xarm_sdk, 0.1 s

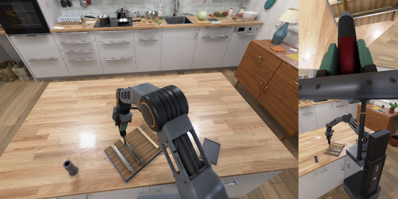R 502 278 205, -16 21 -96, -80 -60 0, 34. Base. Camera 22 161 829, 73 -5 -68, -7 -100 0
arm.set_servo_cartesian([502.4, 278.1, 204.7, 179.9, 15.3, -53.0])
arm.set_gripper_position(311)
base.move(0.0, 0.0, 0.0)

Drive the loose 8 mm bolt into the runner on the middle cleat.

arm.set_servo_cartesian([502.3, 278.2, 202.1, 180.0, 15.3, -53.0])
arm.set_gripper_position(12)
